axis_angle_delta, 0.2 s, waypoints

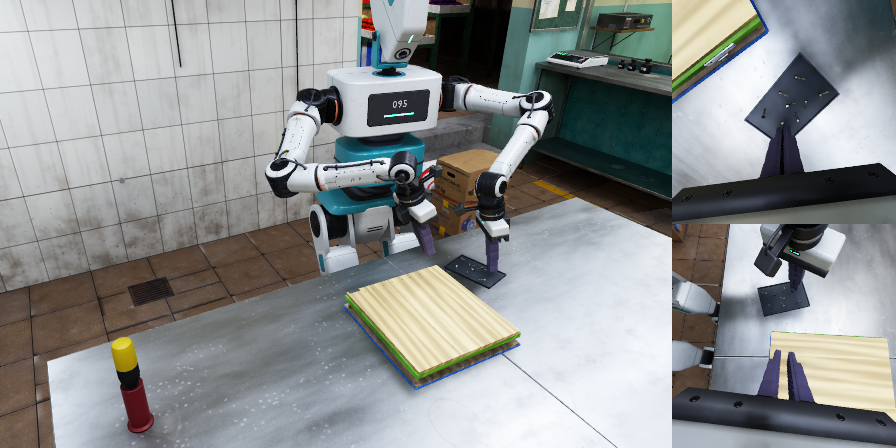R 482 -78 891, -1 37 -93, 100 0 -1, 12. L 490 144 788, 6 17 -98, -95 31 -1, 2. Base. Camera 1407 -735 1555, -81 35 -47, 39 92 2

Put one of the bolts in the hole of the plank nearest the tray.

right position: 0.3 2.1 -0.9; rotation: 0.44 -0.85 -0.28 0.3
left position: -0.1 -1.4 2.0; rotation: -0.99 0.05 0.16 6.1; gripper: 0.4
base: 0.0 0.0 0.0
